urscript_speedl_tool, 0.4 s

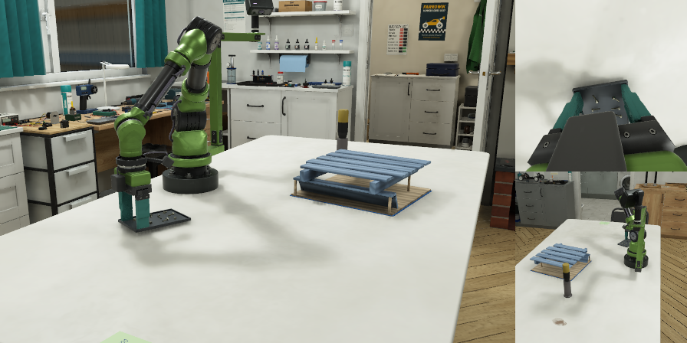R -293 408 1173, -1 100 0, -64 0 77, 72. Camera 430, 0 24 97, 100 0 0

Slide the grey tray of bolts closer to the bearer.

speedl(in_tool([-0.139, -0.071, 0.002, -0.02, 0.00, 0.69]), a=5)
rq_move(32)
